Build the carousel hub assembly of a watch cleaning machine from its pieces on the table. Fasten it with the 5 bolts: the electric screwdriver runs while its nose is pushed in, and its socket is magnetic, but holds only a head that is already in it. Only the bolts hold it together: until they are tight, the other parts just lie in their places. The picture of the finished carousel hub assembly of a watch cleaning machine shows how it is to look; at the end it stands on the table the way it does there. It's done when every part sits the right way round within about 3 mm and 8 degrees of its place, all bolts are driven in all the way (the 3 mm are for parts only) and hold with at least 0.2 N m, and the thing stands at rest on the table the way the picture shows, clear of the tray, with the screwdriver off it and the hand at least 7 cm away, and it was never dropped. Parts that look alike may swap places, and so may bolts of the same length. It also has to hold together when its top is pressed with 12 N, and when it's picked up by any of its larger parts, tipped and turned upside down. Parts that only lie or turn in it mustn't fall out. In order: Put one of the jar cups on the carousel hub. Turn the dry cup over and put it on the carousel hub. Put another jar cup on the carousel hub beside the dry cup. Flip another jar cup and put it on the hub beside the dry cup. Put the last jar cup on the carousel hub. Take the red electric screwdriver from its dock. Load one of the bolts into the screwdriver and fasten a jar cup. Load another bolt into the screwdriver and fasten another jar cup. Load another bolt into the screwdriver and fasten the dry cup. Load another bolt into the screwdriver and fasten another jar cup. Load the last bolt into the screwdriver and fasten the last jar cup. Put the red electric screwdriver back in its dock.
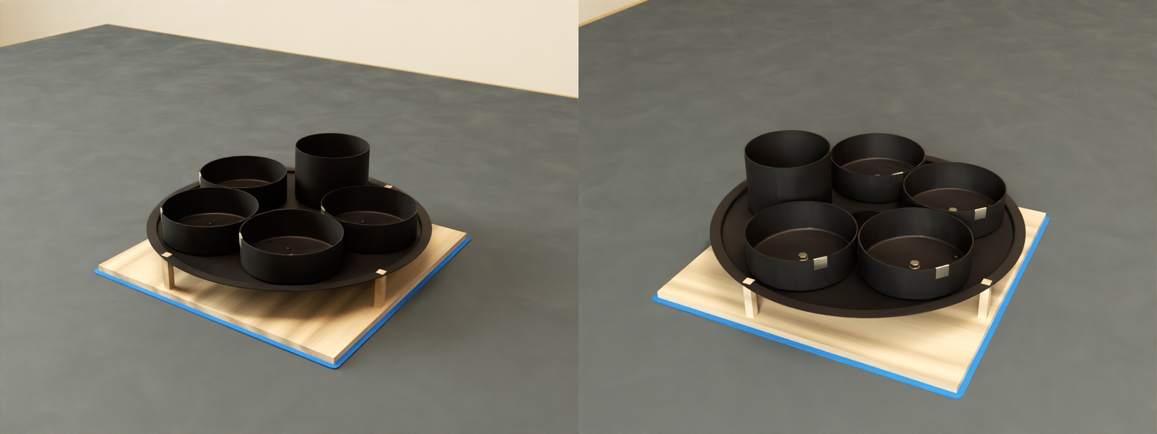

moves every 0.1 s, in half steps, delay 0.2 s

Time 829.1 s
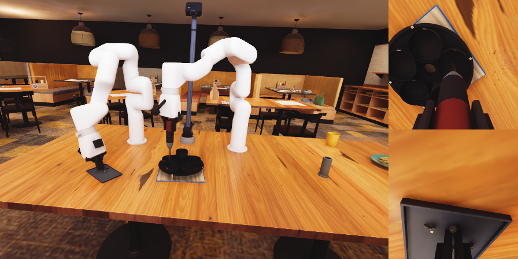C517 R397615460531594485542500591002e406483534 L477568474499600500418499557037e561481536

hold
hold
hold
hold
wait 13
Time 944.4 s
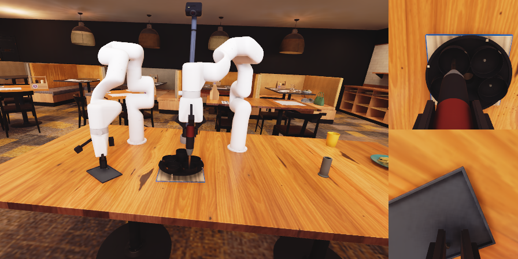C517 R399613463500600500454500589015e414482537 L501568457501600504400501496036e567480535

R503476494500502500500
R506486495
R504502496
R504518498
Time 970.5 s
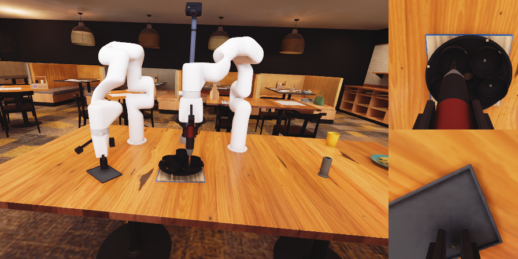C517 R401614462500600500455500589015e415482536 L502568457501600504400501496036e567480535

R500506500
R502504500
R502504500
R502506500
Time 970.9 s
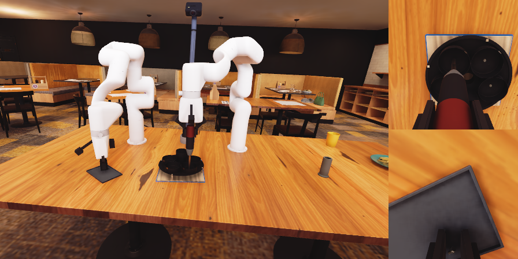C517 R400615462500600500455500589015e416483535 L502568457501600504400501496036e567480535

R500504500
R500504500
R500504500
R500506500
R500506500500500500492
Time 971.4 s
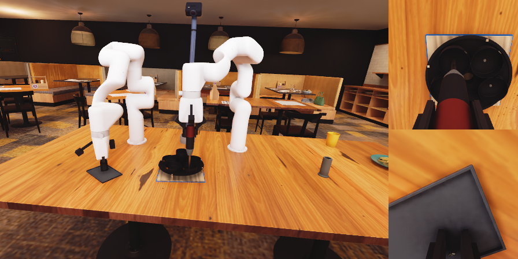C517 R401616462500600500455500589015e416483534 L502568457501600504400501496036e567480535

R500506500500500500492
R500506500500500500492
R500506500500500500493
R500500502
hold
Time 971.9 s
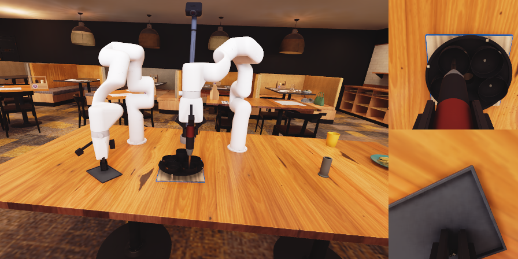C517 R401616461500600500455500589007e416483534 L502568457501600504400501496036e567480535

R500506500
hold
hold
hold
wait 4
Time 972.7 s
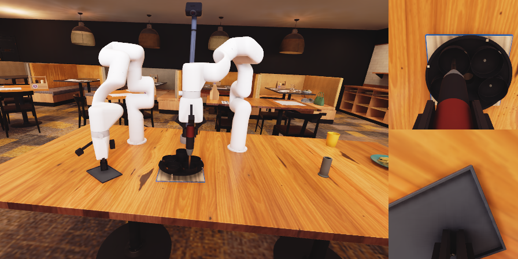C517 R401616462500600500455500589006e416483534 L502568457501600504400501496036e567480535

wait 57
R500504500
R500502500
R500496498
R495492492
R488486485
R480492480
R477498474
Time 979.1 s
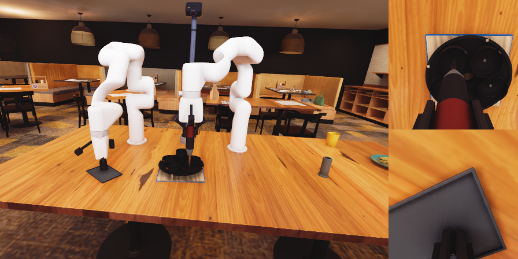C517 R400615461500600500455500589006e416483534 L502568457501600504400501496036e567480535

R482504482
R491506489e510508483
R496510496
R498506498
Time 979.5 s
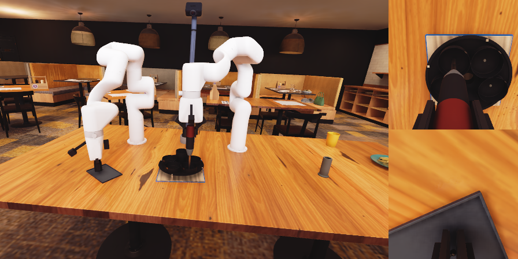C517 R396615456500600500455500589006e416484531 L502568457501600504400501496036e567480535

R498504500
R502502500500500500509
hold
hold
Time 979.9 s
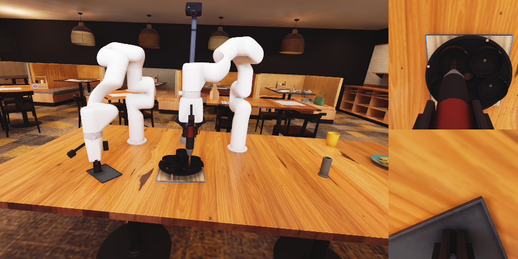C517 R396616456500600500455500589006e418485529 L502568457501600504400501496036e567480535

hold
hold
hold
hold
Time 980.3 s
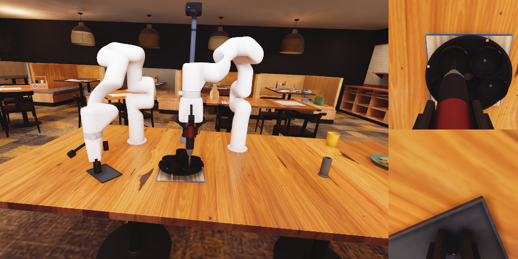C517 R396616456500600500455500589016e418485529 L502568457501600504400501496036e567480535

R500496500
R504490502500500498500
R515484507501500494500
R525484514505500491500
R530490515505498491500
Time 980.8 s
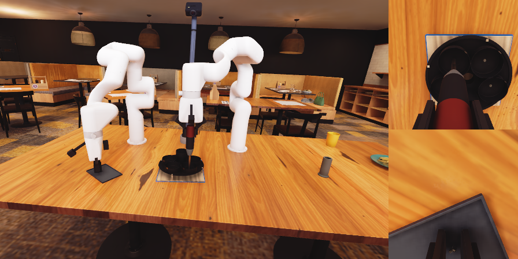C517 R396615456501600500455501589015e417484530 L502568457501600504400501496036e567480535

R530498515505498491500
R517500508
R504500502502500498500
hold
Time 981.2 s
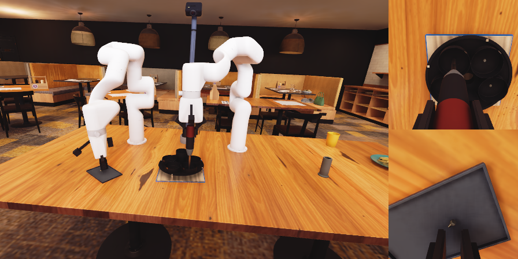C517 R402613459507600504454500589015e416483533 L502568457501600504400501496036e567480535

hold
hold
hold
hold
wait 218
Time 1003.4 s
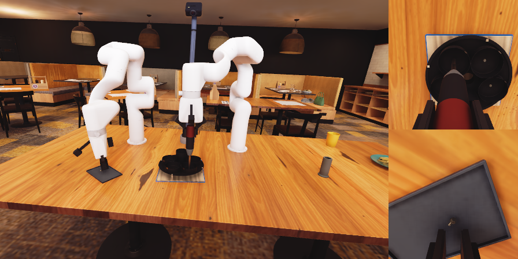C517 R402613459508600504454500589015e416483533 L502568457501600504400501496036e567480535

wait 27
R500500500500500500503
R500494500500506500503
R502488498500516500503
R501480494500532500495
R501472492500546500500
R501474490498554500500
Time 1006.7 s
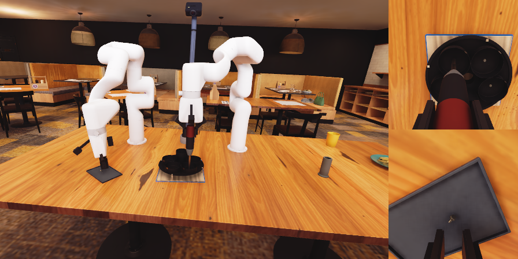C517 R403612459508600504462500593017e416483534 L502568457501600504400501496036e567480535

R503488494500552500500
R502506496502540500500
R499520494500526500500
R502528500500512500500
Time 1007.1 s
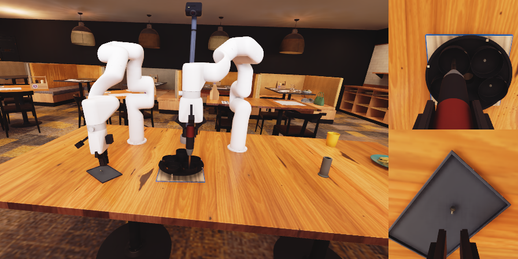C517 R403608458509600500500500600014e414482538 L502568457501600504400501496036e567480535

R500526502
R498516500
R500506500
hold
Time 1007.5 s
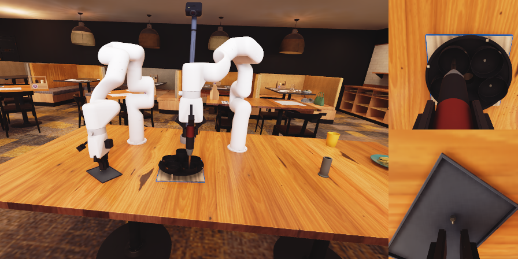C517 R403613457509600500508500600014e416483534 L502568457501600504400501496036e567480535

hold
hold
hold
hold
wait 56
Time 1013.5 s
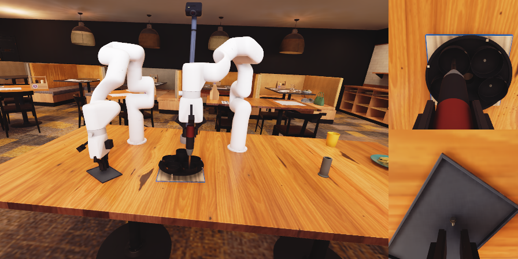C517 R403613457509600499507500600014e417483533 L502568457501600504400501496036e567480535

hold
hold
hold
hold
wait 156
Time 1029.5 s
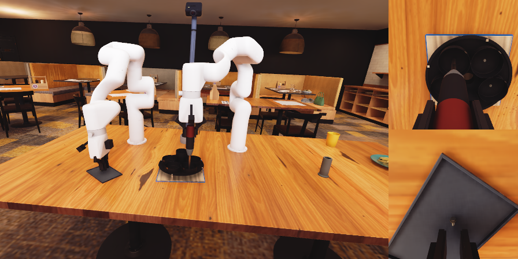C517 R403613457509600499507500600014e417483533 L502568457501600504400501496036e567480535

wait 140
R500502500
R500504500
R500508500
R500508500
R500508500
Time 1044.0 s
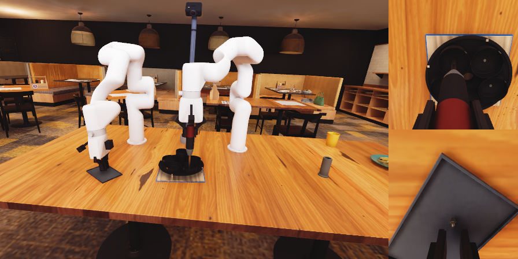C517 R403613457509600500508500600014e417483533 L502568457501600504400501496036e567480535

R500506500
R500506500
R500504500
R500504502
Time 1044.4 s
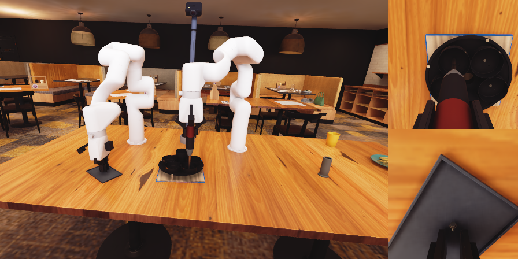C517 R403615457509600500507500600014e417484531 L502568457501600504400501496036e567480535

R500504500
R500506502
hold
R500506500
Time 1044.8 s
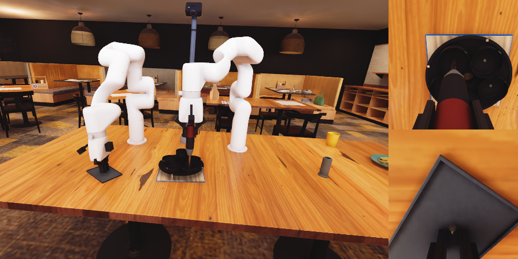C517 R403616457509600500508500600014e417484531 L502568457501600504400501496036e567480535

R500506500500500500493
R500506500500500500493
R500506502500500500493
R502506502500500500490
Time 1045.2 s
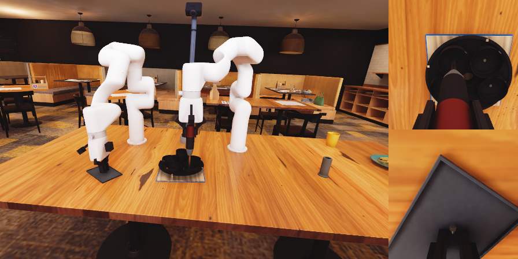C517 R403616457509600500508500600014e418484531 L502568457501600504400501496036e567480535

R500500504
hold
R500506500
hold
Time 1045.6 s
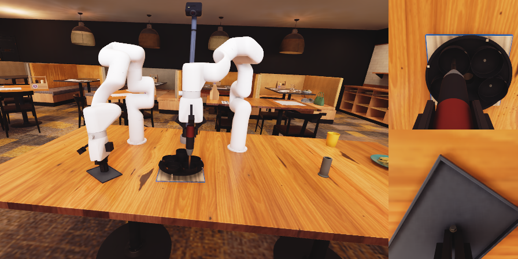C517 R403616457508600500508500600003e418484531 L502568457501600504400501496036e567480535

hold
hold
hold
hold
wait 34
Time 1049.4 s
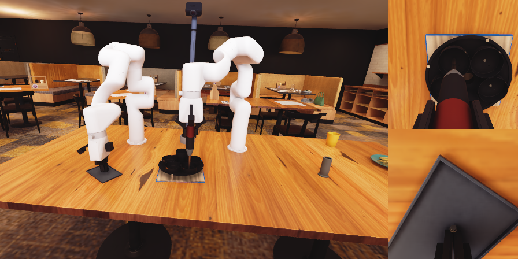C517 R403616457508600500508500600002e418484530 L502568457501600504400501496036e567480535

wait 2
R500500500 L502504502
R500494502 L502496502
R500478502500502498500 L502478502
R502458500500504498500 L502458502
R506448501503512494500 L500430500
R511446505507526489500 L492414501
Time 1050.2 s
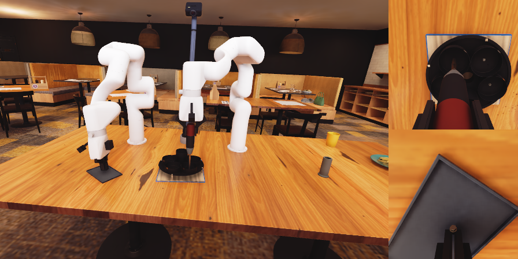C517 R403613457509600499509500600002e417483533 L502566458501600504400501496036e568480535

R515450507512542483500 L482416506
R521462510518558478500 L465424513
R523474514524566476500 L446440523
R528480515529572473500 L429456533
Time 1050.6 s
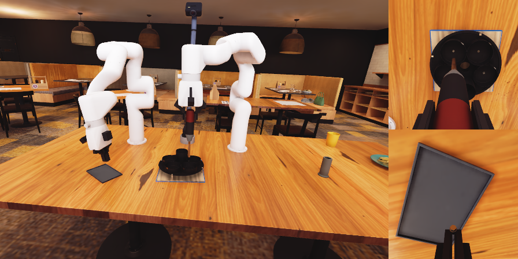C517 R406602459519598502532492594002e412481541 L500549459502600504400502496036e570480535

R529482513533574473500 L416468542
R532486517538572474500 L408474545e446510507
R530486517544572476500 L404474548
R530486517548568475500 L406476545
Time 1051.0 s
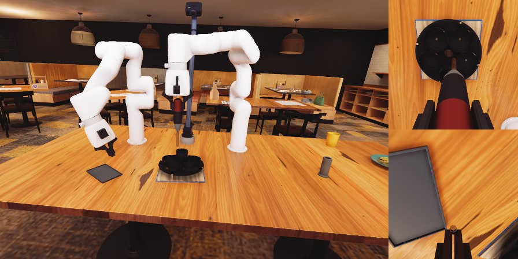C517 R412598462540591508571464560002e411481542 L484541466502600504400502496036e563481535

R530486517550566477500 L406476543
R530488515554564479500 L404480548
R532490517558562478500e513510467 L410482545
R530490517562558480500 L421488538
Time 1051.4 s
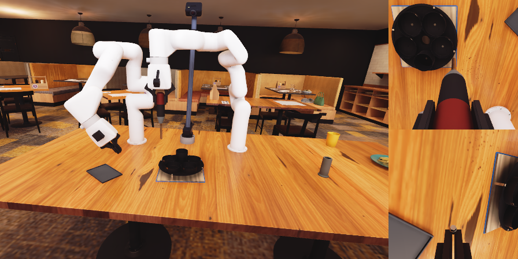C517 R419595466560579513580440502002e411481539 L463536476502600504400502496036e549485536

R530490517565552482500 L442498526
R530492519566548481500 L460506518
R530494519571546483500 L475510511
R530496519571542485500 L490512503
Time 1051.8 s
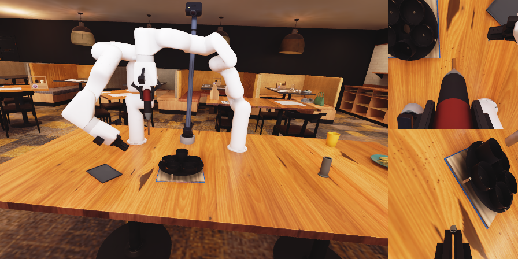C517 R425592469576562518559444442002e414483532 L448535484502600504400502496036e536492535

R534496519569536485500 L498508500
R538494518561528486500
R540490516551520489500
R539488512535512492500
